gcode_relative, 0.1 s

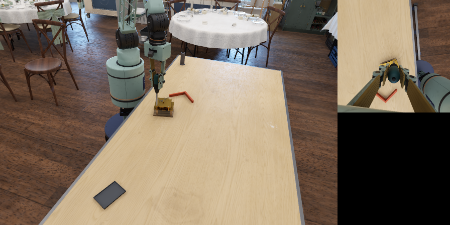R 223 -515 229, -2 0 -100, -78 63 1, 35. Base. Camera 167 -1660 867, 9 80 -59, 100 -9 2

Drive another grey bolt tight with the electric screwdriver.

G91 G1 X0.6 Y0.3 Z-0.2 A0.0 B0.0 C0.0 S0.5
